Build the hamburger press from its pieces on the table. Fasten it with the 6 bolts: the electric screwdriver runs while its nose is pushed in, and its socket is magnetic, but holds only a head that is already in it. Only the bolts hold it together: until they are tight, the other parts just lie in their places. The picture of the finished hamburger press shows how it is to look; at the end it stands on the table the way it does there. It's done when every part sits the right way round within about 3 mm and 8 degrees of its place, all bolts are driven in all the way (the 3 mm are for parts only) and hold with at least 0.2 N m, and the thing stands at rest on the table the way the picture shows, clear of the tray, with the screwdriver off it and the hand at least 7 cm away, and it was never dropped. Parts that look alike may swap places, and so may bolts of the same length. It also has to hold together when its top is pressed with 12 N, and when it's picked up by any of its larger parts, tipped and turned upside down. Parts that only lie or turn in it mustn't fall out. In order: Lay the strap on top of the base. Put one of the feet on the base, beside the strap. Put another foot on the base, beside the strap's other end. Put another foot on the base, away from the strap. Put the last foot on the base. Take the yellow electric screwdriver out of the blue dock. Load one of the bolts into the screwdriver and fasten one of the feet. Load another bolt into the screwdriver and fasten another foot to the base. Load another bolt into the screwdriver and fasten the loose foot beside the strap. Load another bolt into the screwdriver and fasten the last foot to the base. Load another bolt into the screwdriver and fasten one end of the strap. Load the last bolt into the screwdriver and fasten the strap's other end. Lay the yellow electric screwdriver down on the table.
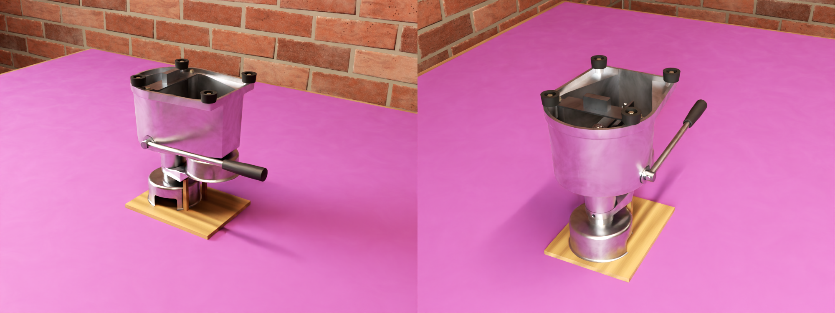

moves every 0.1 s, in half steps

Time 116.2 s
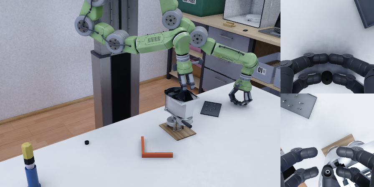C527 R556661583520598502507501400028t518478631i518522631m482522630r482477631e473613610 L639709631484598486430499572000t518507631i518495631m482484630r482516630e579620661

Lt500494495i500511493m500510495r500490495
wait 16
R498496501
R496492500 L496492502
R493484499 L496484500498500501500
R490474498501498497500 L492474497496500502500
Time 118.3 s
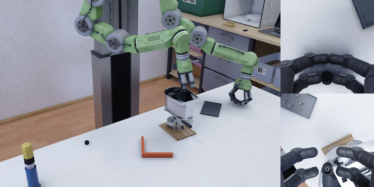C527 R556659583520598502507501400028t518478631i518522631m482522630r482477631e472612610 L639707631484598485430499572000t518507630i518496630m482485630r482515630e579620661

R489466494501492493500t500498500i500502500m500502500r500499500 L485464491495500504500
R490458487500484487500 L474454481491500509500
R485456478501474482500 L460446470487500515500
R487456471501464473500 L445444462483500521500
R485460467501458469500 L435442455478502523500
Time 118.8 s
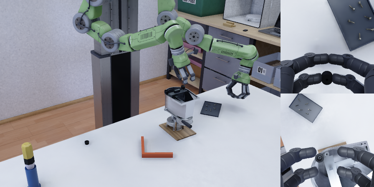C527 R554648578535593509529498404031t518476631i518524631m482524630r482476631e468611610 L629694624473593475430499571000t518507630i518496630m482485630r482515630e574618662

R486464469497456466500 L431440450476502524500
R488466470495456465500 L430438449477504526500
R488468470494456463500 L430438449475504527500
R487470473493456461500 L430440449475504527500
R486474474493456461500 L428440450475502527500
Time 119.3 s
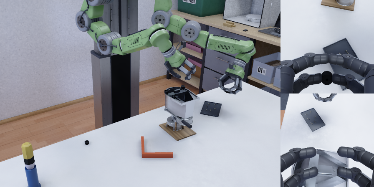C527 R552639571557579524561479423031t518476631i518524631m482524630r482476631e463614608 L611678610455578458432500573000t518507630i518496630m482485630r482515630e569613662

R486476474492458459500 L428440450475502527500
R482476475491460458500 L428440450475502527500
R479478479491462456500 L429440451476504529500
R476474480490464454500 L427438452476504529500
R472474482490468454500 L430438453476502529500
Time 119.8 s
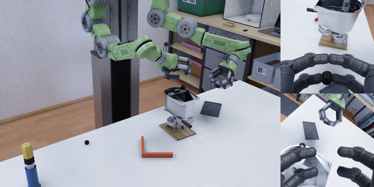C527 R547632565573555541568447450031t518476631i518524631m482524630r482476631e462617604 L593662597438556444433500574000t518507630i518496630m482485630r482515630e563608662

R470474483489470452500 L428438454476502529500
R472474487486472451500 L428438454476504529500
R472474491485474449500 L428438454476504529500e479506497
R473476495485474449500 L429436456477504531500
R478480501484474450500 L430436458477506531500e480510494
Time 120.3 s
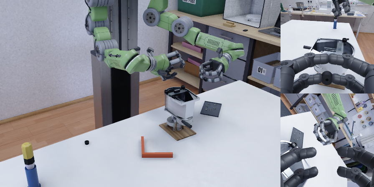C527 R540624563579527555546415474031t518476631i518524631m482524630r482476631e461620599 L575645584426527438435499576000t518507630i518496630m482485630r482515630e557607661

R483482506481474449500e504504480 L432434457476508529500
R490490511482474451500 L430436458478508528500e481518493
R496490515482476451500e510500478 L431432455478508528500
R499498518485478458500 L430436458479508530500e481514491
R503494516486482465500e513492481 L434432458478506528500
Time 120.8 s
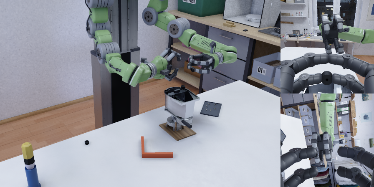C527 R538622566573504569510401495032t518476631i518524631m482524630r482476631e462622595 L557627573419497441441500581000t518507630i518496630m482485630r482515630e551608659

R502502514489486476500 L440446466481506526500
R502496510493492485500 L452450472484504523500
R501502506497496493500 L463468482489504518500
L477478489494502511500
L489490496
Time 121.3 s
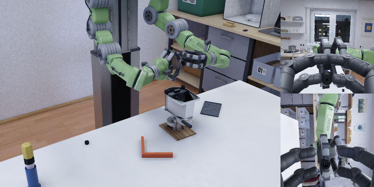C527 R539622568569500573500400500032t518476631i518524631m482524630r482476631e464622593 L547617566419479445444499583000t518507630i518496630m482485630r482515630e549609657

L496496502498500501500
L499498503
hold
hold
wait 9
R505500506
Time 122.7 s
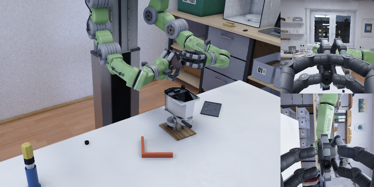C527 R539622568569500572500400500032t518476631i518524631m482524630r482476631e464622593 L547617567419479445444500583000t518507630i518496630m482485630r482515630e548609657

R513500509
R520500515501500502500
R523500516499500503500
R520500515
R514498511
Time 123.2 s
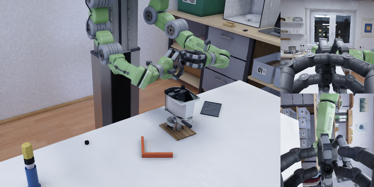C527 R544622571569501573502400500032t518476631i518524631m482524630r482476631e465622594 L547617567419479445444500583000t518507630i518496630m482485630r482515630e548609657

R508498507
R503498505
hold
Rt500505500i500496500m500497500r500504500
Rt500506500i500495500m500495500r500505500
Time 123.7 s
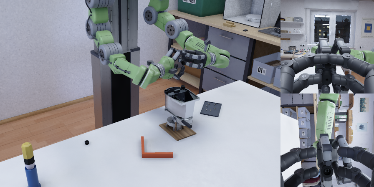C527 R545622571569501572502400500028t518478631i518522631m482523630r482478631e465623594 L547617567419479445444500583000t518507630i518496630m482485630r482515630e548609657

R499498503i500495500r500505500
Rt500503500i500495500m500495500r500505500
Rt500502500i500495500m500495500r500505500
R499500503i500495500m500495500r500505500
Rt500503500i500495500m500495500r500500499
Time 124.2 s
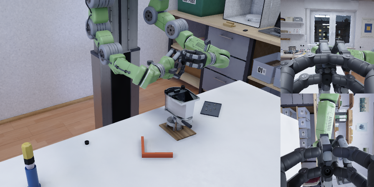C527 R545622572569501572502400500016t518483631i518515631m482516631r482484631e465623594 L547617567419479445444500583000t518507630i518496630m482485630r482515630e548609657

Rt500503500i500495500m500501500
Rt500504500i500495500m500501500
Rt500504500i500495500
Rt500504500i500495500
Rt500504500i500495500
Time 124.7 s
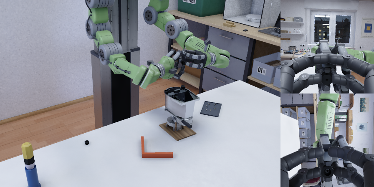C527 R545622572569501572502400500003t518489631i518508631m482517631r482482630e465623594 L547617567419479445444500583000t518507630i518496630m482485630r482515630e548609657

Rt500504500i500495500
Rt500504500
Rt500504500
Rt500504499
Rt500500498i500497497m500497498r500502499
Rt500502497i500493496m500493497r500506498
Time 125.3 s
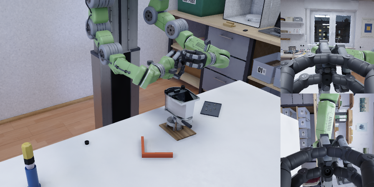C527 R545622572569501572502400500000t518493631i518506632m482517631r482482630e465623594 L547617567419479445444500583000t518507630i518496630m482485630r482515630e548609657

Rt500504495i500489493m500490495r500509496
Rt500506496i500489493m500490495r500510495
Ri500490494
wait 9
Lt500498498i500505496m500506497r500494497
Lt500507500i500493499m500499499r500501499
Lt500515501i500482501m500492501r500508501
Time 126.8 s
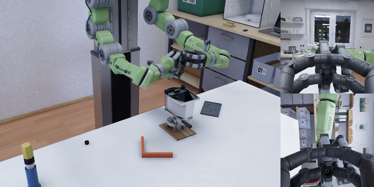C527 R545622572569501573502400500000t518492630i518503630m482515630r482484629e465623594 L547617567419479445444500583000t518509630i518496629m482485630r482515630e548609657

Lt500517502i500479501m500490501r500510501
Lm500490501r500510501
Lm500495500r500505500
Lt500501500i500497500m500498500r500502500
Lt500500499
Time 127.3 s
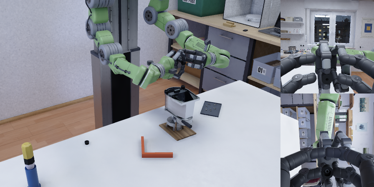C527 R545622572569501572502400500000t518492630i518503630m482515630r482484629e465623594 L547617567419479445444500583034t518525631i518475630m482475630r482525630e548609657

hold
hold
hold
hold
hold
Lr500501501
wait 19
L499500503
R498498501 L503500505
R497498499498498501500 L509502509e503510501
R497502497495498504500 L517504514
R498506496492500512500 L527506521502498499500r500500499e506522504
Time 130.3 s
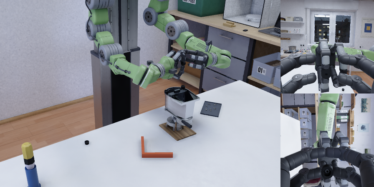C527 R544623571568504573504400502000t518492630i518503630m482515630r482484629e466623593 L550618568419479445444499583034t518525631i518475630m482475630r482526631e549610658

R501512497486500522500e506480493 L542508525506496493500
R505520497479498532500 L552514527511494486500e512510508
R511524499470498540500e517470490 L566514524516488477500
R516534501467498548500 L575524525523484469500e512512512
R516528501464500552500e526468495 L584518525529480462500
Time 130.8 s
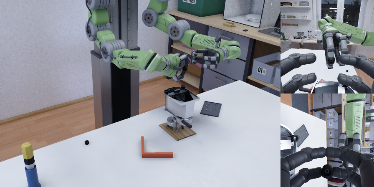C527 R547631570559543569537410524000t518492630i518503630m482515630r482484629e469618591 L567624575424503436436499576034t518525631i518475630m482475630r482525630e552611660

R517536503464500552500 L586528524534478460500e513508509
R518528505464500550500 L587522521534476455500
R516536506464500550500e537466505 L584528520534476455500
R518526505464500550500 L584520520534476455500e515492500
R516530506464502550500e543448513 L583524523535478457500
